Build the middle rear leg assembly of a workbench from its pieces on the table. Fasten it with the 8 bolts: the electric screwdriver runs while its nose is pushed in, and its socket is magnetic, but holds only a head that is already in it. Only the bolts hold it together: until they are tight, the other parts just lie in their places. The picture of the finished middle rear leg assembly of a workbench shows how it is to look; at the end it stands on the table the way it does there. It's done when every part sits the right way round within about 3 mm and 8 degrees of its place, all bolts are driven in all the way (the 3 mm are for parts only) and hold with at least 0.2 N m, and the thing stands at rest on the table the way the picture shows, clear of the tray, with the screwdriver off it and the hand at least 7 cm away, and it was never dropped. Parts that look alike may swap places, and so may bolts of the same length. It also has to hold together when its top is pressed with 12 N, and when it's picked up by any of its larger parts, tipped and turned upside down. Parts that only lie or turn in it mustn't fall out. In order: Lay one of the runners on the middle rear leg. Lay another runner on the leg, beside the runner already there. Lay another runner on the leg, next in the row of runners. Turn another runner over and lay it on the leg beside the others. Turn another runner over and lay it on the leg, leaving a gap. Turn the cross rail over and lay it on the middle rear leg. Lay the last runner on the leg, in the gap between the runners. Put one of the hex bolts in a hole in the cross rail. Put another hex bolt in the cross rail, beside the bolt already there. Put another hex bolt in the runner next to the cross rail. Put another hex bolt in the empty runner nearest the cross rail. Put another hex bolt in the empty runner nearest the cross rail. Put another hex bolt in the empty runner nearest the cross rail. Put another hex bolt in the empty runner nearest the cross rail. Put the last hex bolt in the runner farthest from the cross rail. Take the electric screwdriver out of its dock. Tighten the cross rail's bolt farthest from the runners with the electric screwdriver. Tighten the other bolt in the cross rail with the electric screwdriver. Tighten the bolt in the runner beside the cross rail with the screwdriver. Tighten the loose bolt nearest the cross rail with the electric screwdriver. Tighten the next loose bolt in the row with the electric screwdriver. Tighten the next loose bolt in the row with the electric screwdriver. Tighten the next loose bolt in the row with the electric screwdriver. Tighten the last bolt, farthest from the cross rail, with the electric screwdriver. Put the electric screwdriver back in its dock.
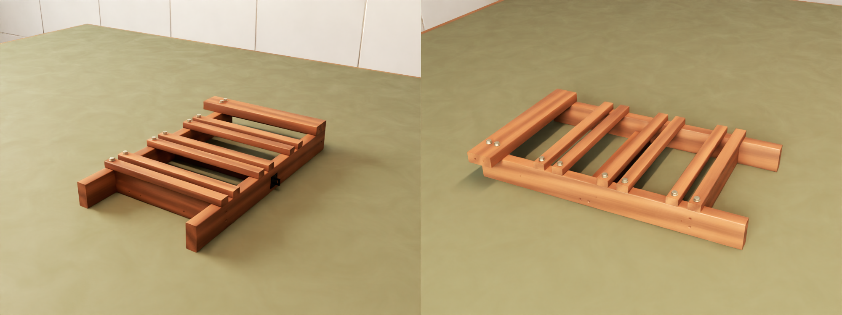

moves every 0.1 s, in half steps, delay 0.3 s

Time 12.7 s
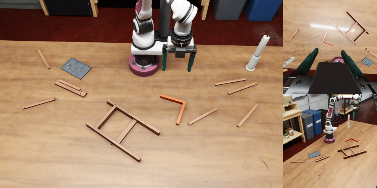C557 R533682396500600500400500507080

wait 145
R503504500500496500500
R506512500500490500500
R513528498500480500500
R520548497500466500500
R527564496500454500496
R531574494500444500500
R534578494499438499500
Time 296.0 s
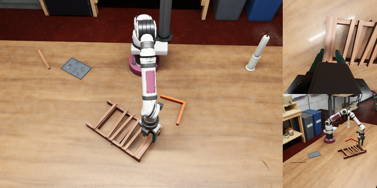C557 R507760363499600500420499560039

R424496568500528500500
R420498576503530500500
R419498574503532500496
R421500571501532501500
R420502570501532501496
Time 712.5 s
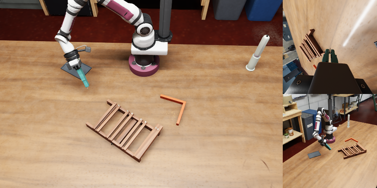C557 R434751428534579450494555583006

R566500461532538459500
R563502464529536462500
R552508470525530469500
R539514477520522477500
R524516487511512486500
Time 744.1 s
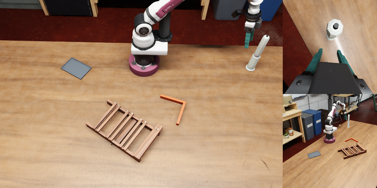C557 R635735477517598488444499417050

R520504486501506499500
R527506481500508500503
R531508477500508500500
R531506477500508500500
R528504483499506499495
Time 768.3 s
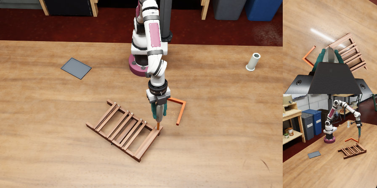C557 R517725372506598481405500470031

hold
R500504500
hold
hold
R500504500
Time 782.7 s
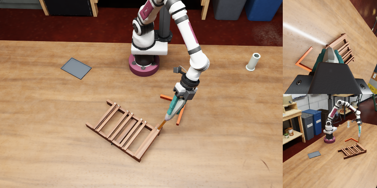C557 R531728376468590469413459473030

R465486490507502476500
R462488490507502476500
R462490490505502477500
R465494490505502477500
R473494493506502483500
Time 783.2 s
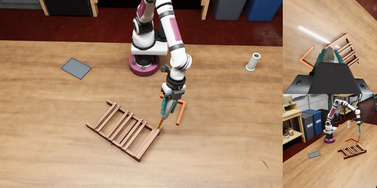C557 R523724374488596476406481471030

R482494496503502491500
R492496500501500496500
R497498500
hold
hold
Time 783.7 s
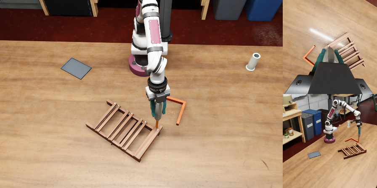C557 R515722372504598481404499472030

hold
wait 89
R500500503
R500502503
R500504506
R500506508
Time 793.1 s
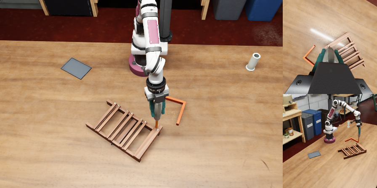C557 R515722372505598481404500472030

R499504507
R499504504499500501500
hold
hold
hold
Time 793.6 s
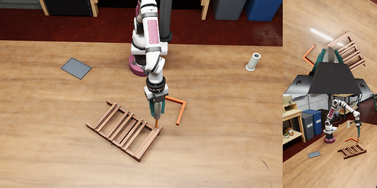C557 R515724373505598481404500472030

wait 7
R500500500
R500502500
R500502500
hold
hold
hold
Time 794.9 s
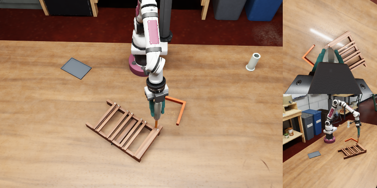C557 R515724374505598480404499472030

R499500499
R499500499
R499502499
R501502499
hold
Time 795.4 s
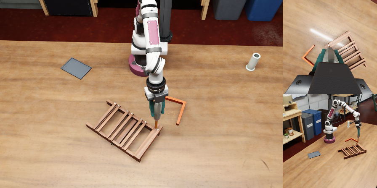C557 R515725373505598480404499472030

R500502500
hold
hold
hold
R499504499
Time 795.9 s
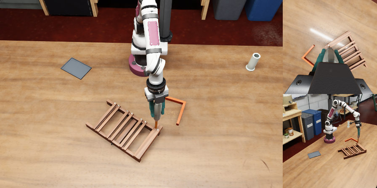C557 R515725373505598481404499472030

hold
hold
R500504500
hold
hold
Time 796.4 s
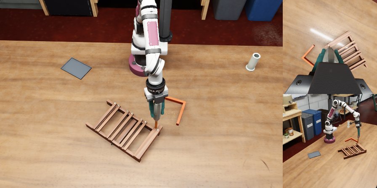C557 R515725373505598481404499472030

R499504499
hold
R500506500
R500506500
hold
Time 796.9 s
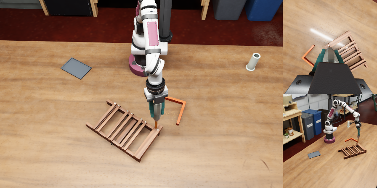C557 R515726373505598481404500472030

hold
R500506500
hold
R500506500
hold
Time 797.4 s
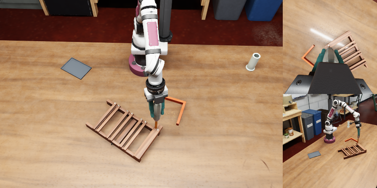C557 R515726373505598481404499472030

hold
hold
hold
hold
hold
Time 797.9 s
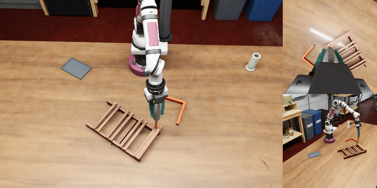C557 R515726373505598481404499472030

hold
hold
hold
hold
hold
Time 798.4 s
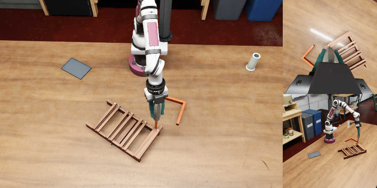C557 R515726373505598481404499472030

R500506500
hold
hold
hold
hold
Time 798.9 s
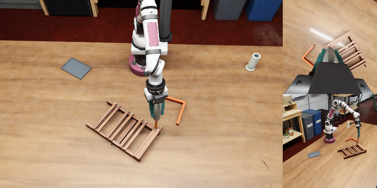C557 R515726373505598481404499472030

R499506499
hold
hold
hold
hold
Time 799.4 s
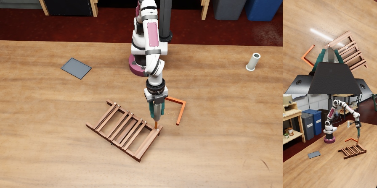C557 R515727373505598481404500472030

R500506500
hold
hold
hold
hold
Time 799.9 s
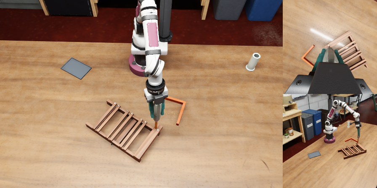C557 R515727373505598481404499472030

hold
hold
R500506500
hold
hold
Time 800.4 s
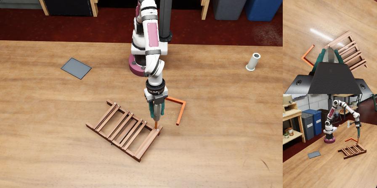C557 R515727373505598481404499472030

R500506500
hold
hold
hold
hold
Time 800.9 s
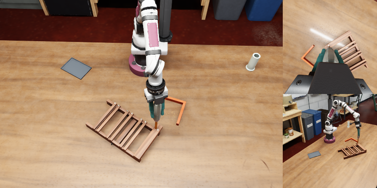C557 R515727373505598481404499472030

hold
hold
hold
hold
R500506500
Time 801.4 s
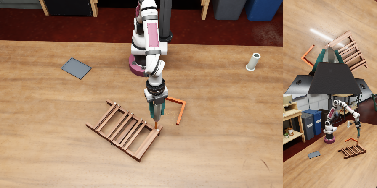C557 R515727373505598481404499472030

hold
hold
hold
hold
hold
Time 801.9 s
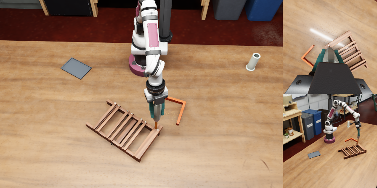C557 R515727373505598481404499472030

hold
hold
hold
hold
hold
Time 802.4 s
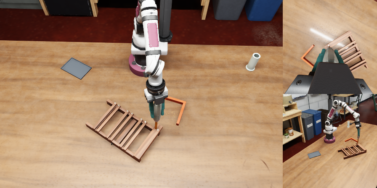C557 R515727373505598481404499472030

hold
hold
hold
hold
hold
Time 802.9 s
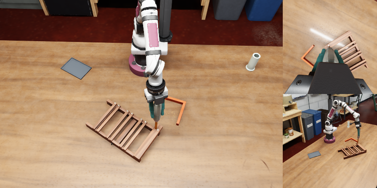C557 R515727373505598481404499472030

hold
hold
hold
hold
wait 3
R499504499499500499500
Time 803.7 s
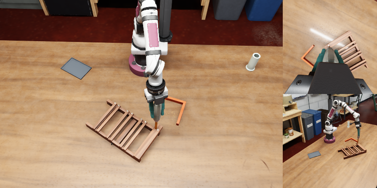C557 R515727373505598481404499472030

R499502499
R494500497501500496500
R490500496503500491500
R484500493503500486500
R479502493503500483500
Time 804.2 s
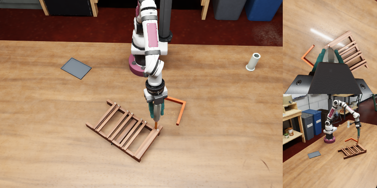C557 R514727373506598481404500472030

R474504492504502482500
R472504492506502480500
R469506492505502477500
R466506492505500477500
R467506490506500480500
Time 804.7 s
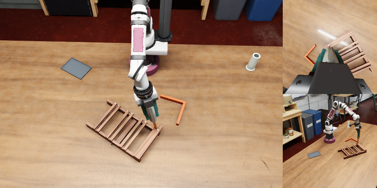C557 R509727372522597486405517472030

R469508489507502482500
R476504493506502486500
R486498497501500493500
R497490500499500501500
R507480504497500509500
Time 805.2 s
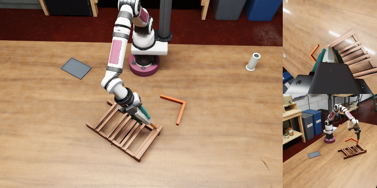C557 R501729369544590492412541475030

R510478510494498517500
R510478515493498521500
R510482521493498524500
R507486527493496524500
R504490530493496524500
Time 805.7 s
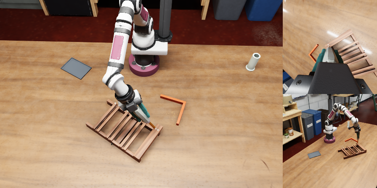C557 R502725370537592490410533473030

R504492530493496524500
R504496527495496523500
R502498524497496520500
R500500517497496514500
R500498508499498507500
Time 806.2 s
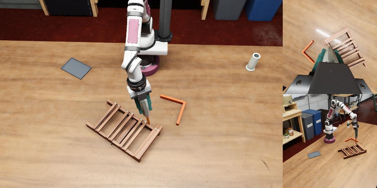C557 R503723378515597483406509469030

hold
R500498500
hold
hold
hold
